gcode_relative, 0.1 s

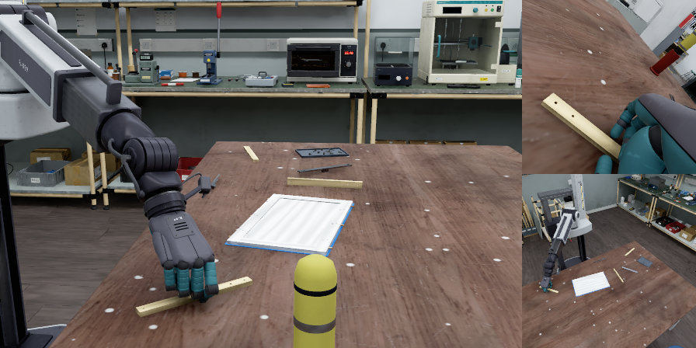R 545 -469 756, 1 0 -100, 62 -79 1, 10, tips 18 27 104, 18 68 104, 6 37 86, -9 32 79, -18 32 70. Base. Camera 718 -1244 1165, -9 96 -26, 100 9 0

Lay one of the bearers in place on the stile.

G91 G1 X0.4 Y0.5 Z-0.6 A0.0 B0.0 C0.0 S4.1
M100 (thumb) 0.0 1.1 -0.1
